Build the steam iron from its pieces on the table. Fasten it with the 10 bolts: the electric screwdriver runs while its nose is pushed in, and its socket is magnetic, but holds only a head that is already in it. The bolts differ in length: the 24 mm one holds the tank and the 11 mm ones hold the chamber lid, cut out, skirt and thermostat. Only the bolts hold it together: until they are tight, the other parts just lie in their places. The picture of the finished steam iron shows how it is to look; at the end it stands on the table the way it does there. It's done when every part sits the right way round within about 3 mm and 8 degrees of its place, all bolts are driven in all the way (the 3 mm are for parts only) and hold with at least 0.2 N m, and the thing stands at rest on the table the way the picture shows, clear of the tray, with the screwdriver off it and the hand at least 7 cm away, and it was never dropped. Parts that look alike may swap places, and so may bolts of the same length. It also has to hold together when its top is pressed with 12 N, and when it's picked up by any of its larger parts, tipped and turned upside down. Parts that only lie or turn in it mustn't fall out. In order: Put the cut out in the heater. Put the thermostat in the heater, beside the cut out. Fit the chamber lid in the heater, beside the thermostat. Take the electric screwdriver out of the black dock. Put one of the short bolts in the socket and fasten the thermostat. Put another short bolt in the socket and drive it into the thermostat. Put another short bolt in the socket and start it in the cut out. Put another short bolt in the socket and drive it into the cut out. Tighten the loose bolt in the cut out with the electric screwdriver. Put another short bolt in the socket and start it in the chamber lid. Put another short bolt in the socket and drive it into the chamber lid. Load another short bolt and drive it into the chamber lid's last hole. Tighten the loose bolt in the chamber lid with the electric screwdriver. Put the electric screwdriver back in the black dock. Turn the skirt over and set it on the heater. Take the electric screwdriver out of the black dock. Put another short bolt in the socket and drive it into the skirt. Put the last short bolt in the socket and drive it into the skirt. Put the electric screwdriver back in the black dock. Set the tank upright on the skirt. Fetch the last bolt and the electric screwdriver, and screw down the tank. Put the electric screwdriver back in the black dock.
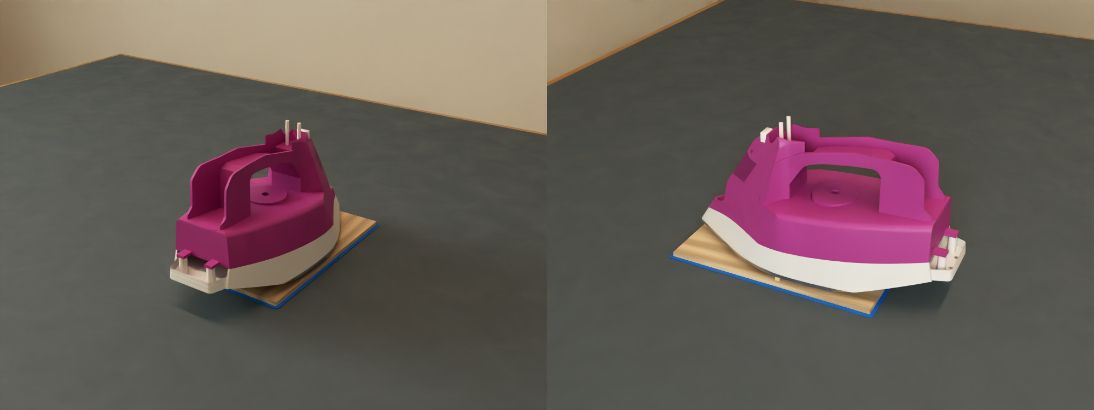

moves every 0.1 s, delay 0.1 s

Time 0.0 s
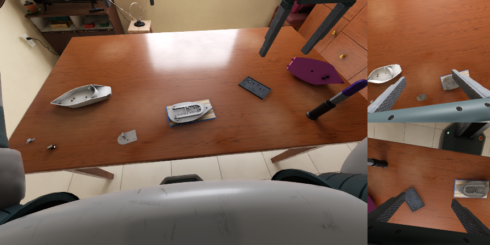C560 R580562347500600500400500491128e644532306 L459543384500600500600500509128e408512326

R499499499 L499499498
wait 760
R499497498 L499497499
R499492498e499494502 L499492499
R499484499e499486502 L499485499
R499477499e499478502 L499478498
R499471499e499472501 L499472498e502474501
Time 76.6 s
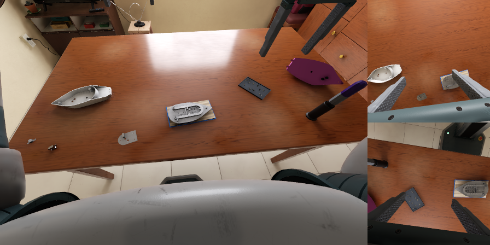C560 R580562347500600500400500491128e644532306 L459543384501600500600499509128e408512326

R499465498e499466501 L499466498e503468501
R499460499e499461501 L499460499e503463501
R499456499e499458502 L499457499e502459501
R499454499e499456502 L499454498e501456502
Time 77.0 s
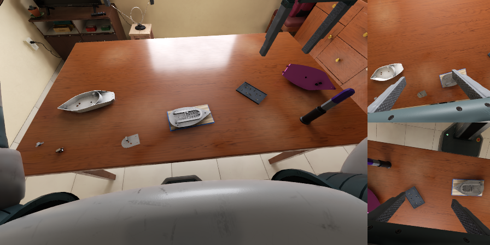C560 R580560347500600500400500491128e644531306 L459542384501600500600499509128e409511326

R499454499e500456503 L499454498e500455503
R499455498e500456503 L499455499e499456505
R499458498e501459504 L499458499e497458506
R499462498e501462505 L499462499e496462508
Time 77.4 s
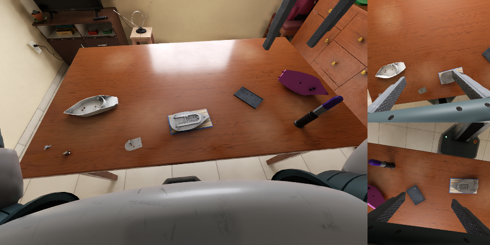C560 R580555347500600500400500491128e643526305 L459537384501600500600499509128e410507324

R499468499e502468505 L500468499e495467509
R499474499e502474506 L500474499e494473510
R499482499e502481506 L500482499e494481510
R499489499 L499489499e494489509
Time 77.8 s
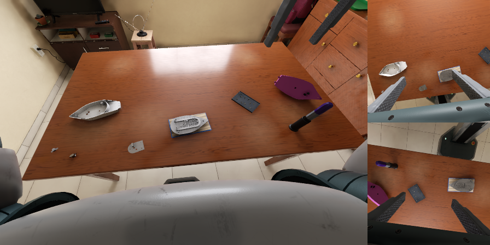C560 R580554347500600500400500491128e643525305 L459536384501600501600499509128e410506324

Re502495505
hold
hold
hold
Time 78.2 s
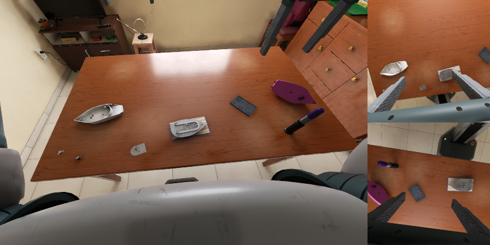C560 R580561347500600500400500491128e644531306 L459543384500600500600500509128e408511325

hold
L499498498
hold
hold
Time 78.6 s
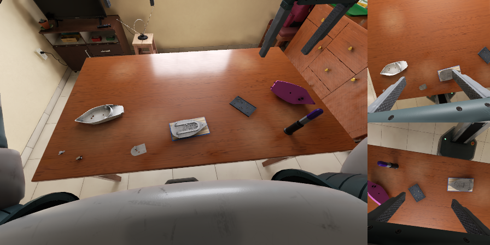C560 R580562347500600500400500491128e644532306 L459544384500600500600500509128e408512325

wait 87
L496501497
L489507492500498500500
L480515486500495500500e472503490
L469524479500492500500e457498480
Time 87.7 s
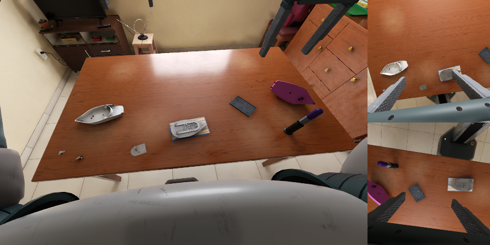C560 R580562347500600500400500491128e644532306 L458545383500600500600500510128e406512325

L460531473500490500460e447491470
L455535469500488499460e445492465
L454538467500487499460
L455538467500485499460
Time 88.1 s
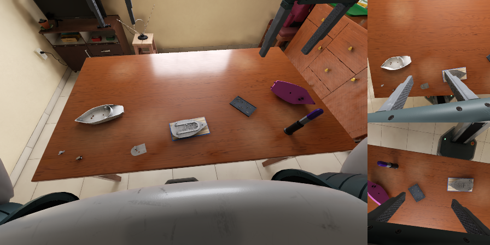C560 R580561347500600500400500491128e644532306 L445555375500600501598500521074e390510317

L456539467499483499460e452518471
L456539468499481500483
L456539468499480500500
L456538468500478500500
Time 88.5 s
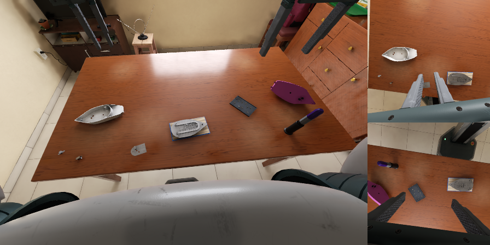C560 R580561347500600500400500491128e644532306 L431568365500600501591499540030e373514306

L456538468500476500500
L455539468500474500500
L455539469500472500500
L456539469499470499500e468522461
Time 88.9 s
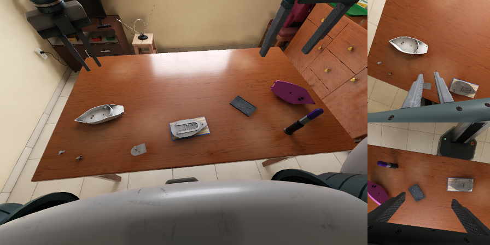C560 R580561347500600500400500491128e644532306 L416582355500600501577499564030e359522294

L457539469500469500500
L457539469500468500500
L457539469500468500500
L456539469500467500500
